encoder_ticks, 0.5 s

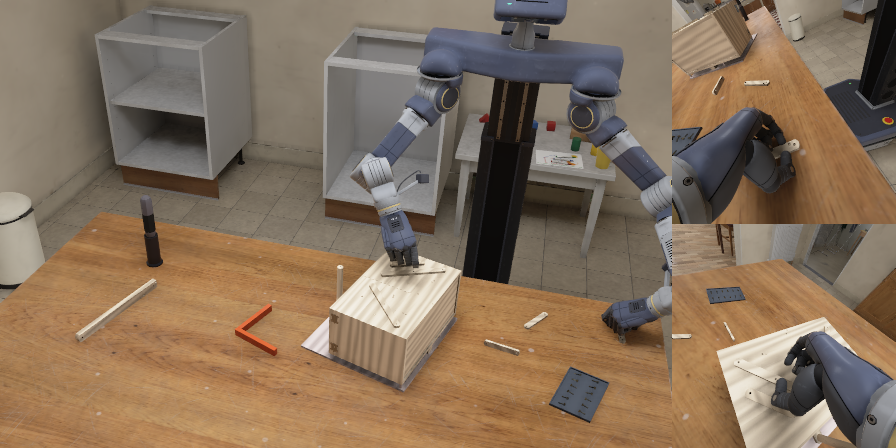R joints 38 50 -46 82 58 -84 -1, 555 -166 201, -20 26 -94, 90 43 -7, 12, tips 17 28 106, 17 66 108, 7 44 74, -10 40 66, -22 39 59. L joints 62 54 -81 44 93 -91 -99, 401 371 -4, -27 -4 -96, -12 99 0, 4, tips 18 -33 107, 19 -58 108, 6 -45 63, -10 -43 56, -22 -41 51. Torso joints 603. Base. Camera 2016 47 1230, -81 -23 -53, -28 96 2
2483,2613,1522,2978,2711,1087,2042,12,17,28,106,17,66,108,7,44,74,-10,40,66,-22,39,59,2756,2664,1122,2546,3104,1007,920,4,18,-33,107,19,-58,108,6,-45,63,-10,-43,56,-22,-41,51,603,0,0,2048

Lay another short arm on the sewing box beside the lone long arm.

2469,2609,1553,2958,2751,1090,2068,12,17,28,106,17,66,108,7,44,74,-10,40,66,-22,39,59,2786,2674,1127,2635,3110,999,1015,1,19,-43,102,20,-48,103,6,-45,62,-11,-43,55,-21,-41,51,603,0,0,2048
